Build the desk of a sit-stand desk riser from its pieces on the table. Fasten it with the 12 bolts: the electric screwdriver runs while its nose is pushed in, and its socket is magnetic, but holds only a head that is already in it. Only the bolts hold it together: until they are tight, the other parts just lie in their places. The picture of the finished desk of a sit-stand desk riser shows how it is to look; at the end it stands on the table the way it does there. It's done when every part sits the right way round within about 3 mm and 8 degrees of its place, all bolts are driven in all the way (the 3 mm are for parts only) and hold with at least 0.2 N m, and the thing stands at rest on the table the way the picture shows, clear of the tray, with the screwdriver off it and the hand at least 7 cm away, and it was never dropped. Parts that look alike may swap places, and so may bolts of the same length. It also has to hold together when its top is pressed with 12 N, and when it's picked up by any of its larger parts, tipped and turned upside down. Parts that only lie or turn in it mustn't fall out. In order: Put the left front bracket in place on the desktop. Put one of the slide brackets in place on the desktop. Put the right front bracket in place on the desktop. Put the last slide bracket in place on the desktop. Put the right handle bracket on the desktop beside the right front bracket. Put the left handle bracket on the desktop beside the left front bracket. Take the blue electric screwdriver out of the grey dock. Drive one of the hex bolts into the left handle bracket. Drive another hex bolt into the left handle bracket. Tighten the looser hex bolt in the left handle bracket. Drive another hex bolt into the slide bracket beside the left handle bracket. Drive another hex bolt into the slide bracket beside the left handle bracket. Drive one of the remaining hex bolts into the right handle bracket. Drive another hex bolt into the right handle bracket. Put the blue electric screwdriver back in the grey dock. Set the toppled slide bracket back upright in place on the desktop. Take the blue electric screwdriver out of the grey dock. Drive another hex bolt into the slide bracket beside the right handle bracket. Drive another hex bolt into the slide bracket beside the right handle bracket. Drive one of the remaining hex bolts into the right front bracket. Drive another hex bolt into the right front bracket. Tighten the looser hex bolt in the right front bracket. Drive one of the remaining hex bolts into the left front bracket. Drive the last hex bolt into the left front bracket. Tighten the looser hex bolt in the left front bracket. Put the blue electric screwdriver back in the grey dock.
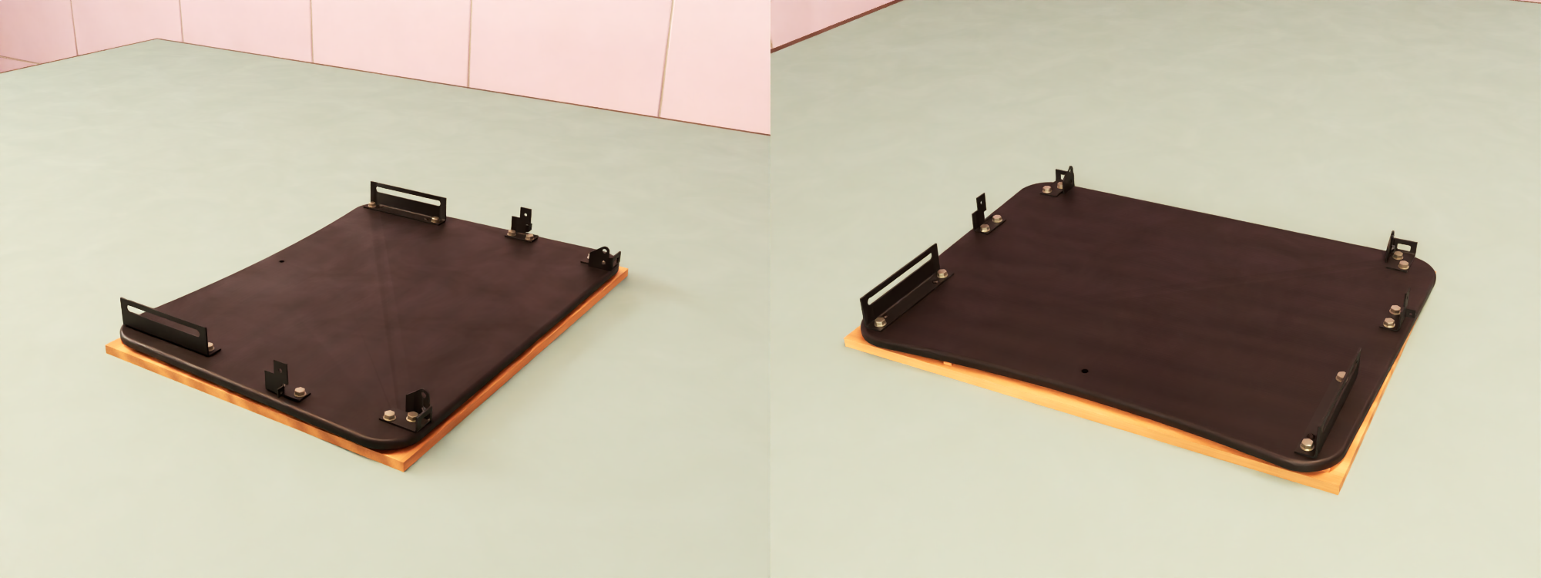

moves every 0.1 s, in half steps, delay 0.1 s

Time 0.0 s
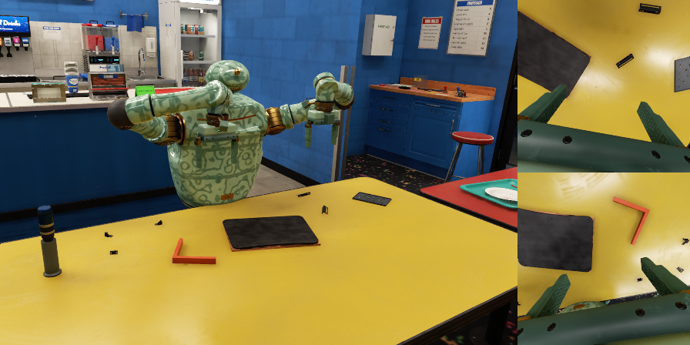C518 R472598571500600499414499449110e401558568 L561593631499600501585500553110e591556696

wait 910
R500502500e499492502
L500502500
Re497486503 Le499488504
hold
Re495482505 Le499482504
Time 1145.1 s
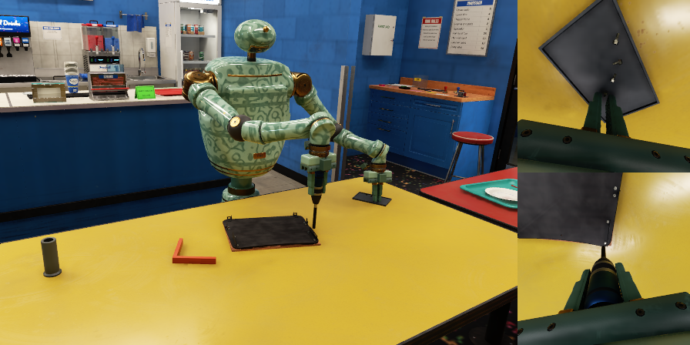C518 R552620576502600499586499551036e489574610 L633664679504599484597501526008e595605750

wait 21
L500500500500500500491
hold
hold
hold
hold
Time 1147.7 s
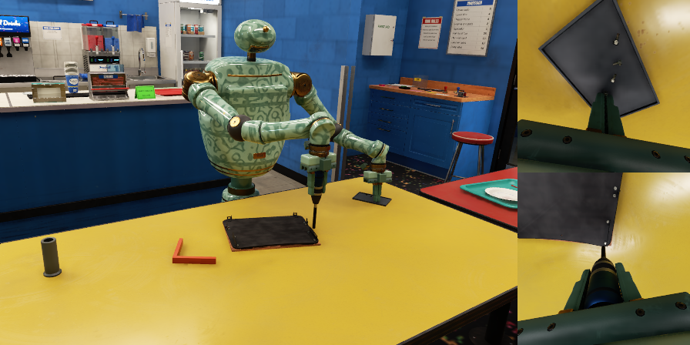C518 R552620576502600499586499551036e489574610 L633664679504599484597501526001e595605750

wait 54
L499498502
L499494502
L500486500
L498470501500504500500
L492458500499508498500
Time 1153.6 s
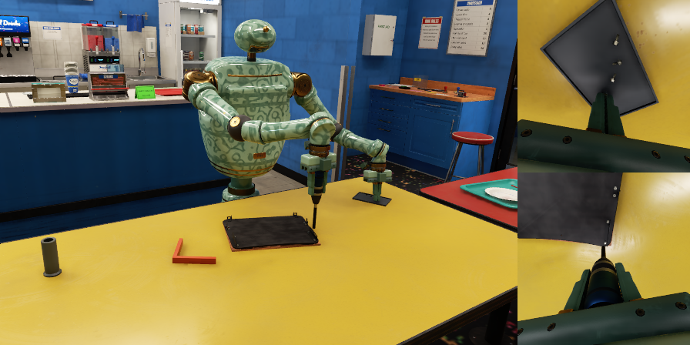C518 R552620576502600499586499551036e489574610 L633662679504599484597501526001e595604751

L471458500499522496500
L448466499499540496500e500490523
L427480499500556494500
R499496502 L412492497500566492500
R491492506507500496500 L406496496500570492500
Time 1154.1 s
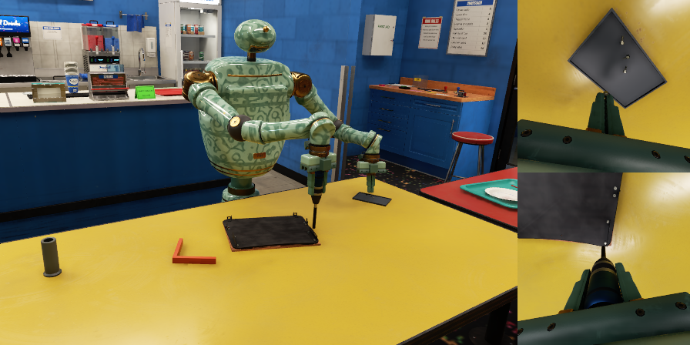C518 R552620576502600499586499551036e489574610 L623653679503598483600496497001e596601757

R481488513517500493500 L406494496498570492500e486502518
R467484523528502488500 L410494495497570490500
R457480532539502483500 L415494492497570488500
R450482538546500479500 L427496489497570488500e496506499
R447486543550500478500 L437498488497570490500
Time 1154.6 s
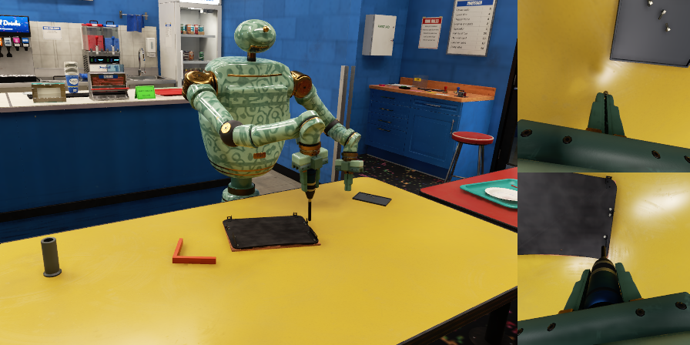C518 R546616581511598518586482548036e481580607 L598652678501598480576486436001e593601761

R446494546551500480500 L441500489497570488500
R450498546549498481500 L443500488494570487500e496508493
R460506544541498483500 L444498486495570489500
R473510538532500487500 L446498483494570487500
R487510528519500493500 L450498476493568488500e495516474
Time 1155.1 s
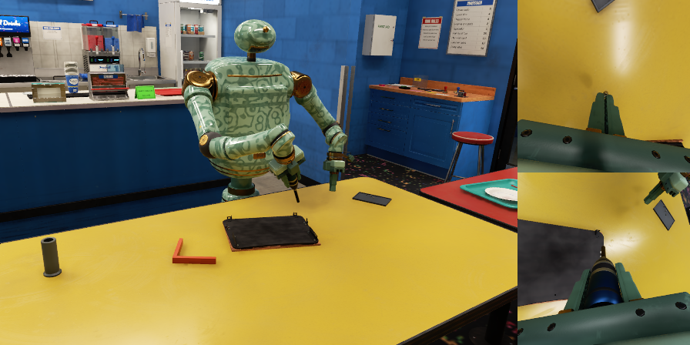C518 R533615593527578557579448533036e463590604 L583652675498597477517478404001e593603759

R496508518510500497500 L454496467493568488500
L458492458494568485500
L460492453492568486500
L462494452492568486500e495516450
L462496452492568486500
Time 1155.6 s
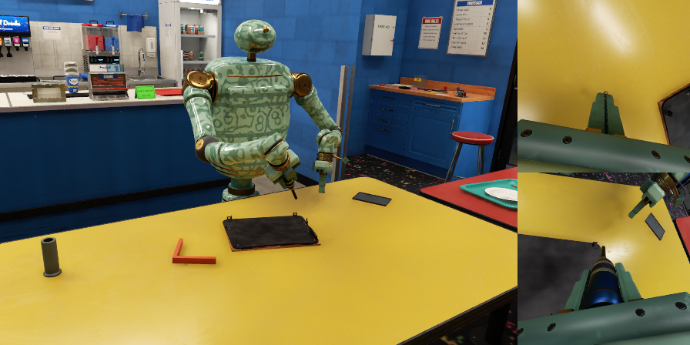C518 R531617597530571564577443528036e461593606 L571651665495596473452474416001e593607748

L459494447490570484500
L455490440490568484500
L453490432490568484500e486514423
L453490424490568484500
L452490422489568482500
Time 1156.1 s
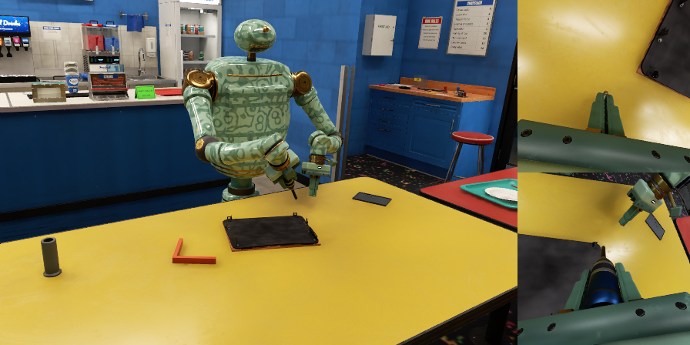C518 R531617597530571564577443528036e461593606 L560649648491595470408481467001e591611729

L454492421487566483500
L455492423488564485500e477498423
L457490431490558484500
L466492451491542488500
L480494470494526493500
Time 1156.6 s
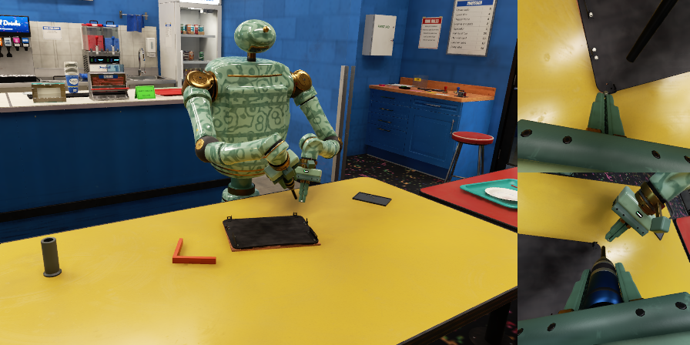C518 R531617597530571564577443528036e461593606 L548647626487594468404496529001e585611707

L490496486
L497498497498502501500
hold
hold
hold
